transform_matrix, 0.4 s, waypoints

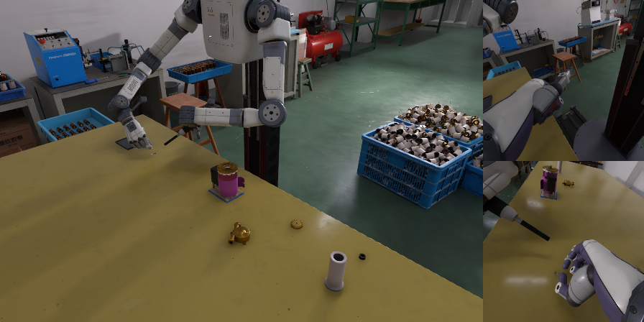R 439 -140 32, -39 13 -91, 37 93 -2, 1, tips 18 35 106, 18 59 107, 6 43 73, -10 40 65, -21 39 59. L 224 -26 84, -53 -3 -84, 27 94 -21, 0, tips 66 -95 80, 22 -47 81, 5 -44 80, -12 -38 75, -29 -43 74. Base. Camera 1034 1086 712, -59 -63 -50, -73 69 -2
right matrix: -0.844 0.370 -0.388 0.439 0.346 0.929 0.133 -0.140 0.410 -0.022 -0.912 0.032; gripper: 0.001; thumb: 0.018 0.035 0.106; index: 0.018 0.059 0.107; middle: 0.006 0.043 0.073; ring: -0.010 0.040 0.065; little: -0.021 0.039 0.059
left matrix: -0.802 0.267 -0.534 0.224 0.336 0.941 -0.035 -0.026 0.493 -0.207 -0.845 0.084; gripper: 0.000; thumb: 0.066 -0.095 0.080; index: 0.022 -0.047 0.081; middle: 0.005 -0.044 0.080; ring: -0.012 -0.038 0.075; little: -0.029 -0.043 0.074
base: 0.000 0.000 0.000

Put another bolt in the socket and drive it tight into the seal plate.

right matrix: -0.867 0.475 -0.148 0.440 0.469 0.880 0.078 -0.135 0.167 -0.001 -0.986 0.034; gripper: 0.002; thumb: 0.018 0.034 0.106; index: 0.019 0.060 0.107; middle: 0.006 0.044 0.074
left matrix: -0.802 0.278 -0.529 0.219 0.346 0.938 -0.032 0.046 0.487 -0.209 -0.848 0.085; thumb: 0.064 -0.095 0.080; index: 0.022 -0.047 0.077; middle: 0.005 -0.045 0.076; ring: -0.012 -0.038 0.071
